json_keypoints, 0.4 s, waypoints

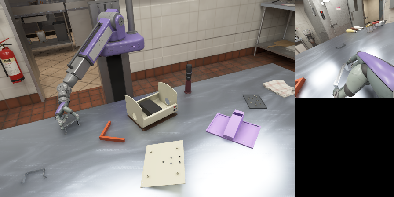R 570 -393 38, 68 44 -58, 54 -84 -1, 49, tips 16 1 122, 16 97 121, 7 32 70, -8 29 65, -17 31 56. Base. Camera 1534 -251 711, -80 26 -53, 34 94 -6
{"arm": {"points": [487.6, -445.8, 107.8, 551.3, -363.5, 38.8, 588.1, -421.6, 37.9], "thumb": [15.7, 0.8, 122.2], "index": [15.5, 96.8, 120.6], "middle": [6.7, 32.3, 70.1], "ring": [-7.8, 28.9, 64.7], "little": [-17.4, 30.6, 56.2]}, "base": [0.0, 0.0, 0.000]}

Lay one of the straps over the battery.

{"arm": {"points": [487.5, -445.8, 107.8, 548.2, -358.7, 39.0, 591.2, -426.5, 37.9], "thumb": [15.4, -7.1, 122.3], "index": [15.6, 101.3, 119.0], "middle": [6.7, 36.0, 85.6], "ring": [-8.8, 29.8, 74.3], "little": [-17.2, 31.0, 66.6]}}
